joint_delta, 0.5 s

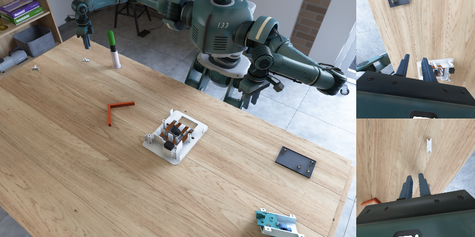R joints 109 102 -105 87 -92 89 44, 307 -629 144, 8 2 -100, -85 -52 -7, 16. L joints 82 74 -56 126 -76 113 124, 331 310 266, 0 0 -100, 94 -35 0, 31. Torso joints 344. Base. Camera 1104 520 1027, -55 -38 -75, -57 82 0

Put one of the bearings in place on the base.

R465418362289571377423500
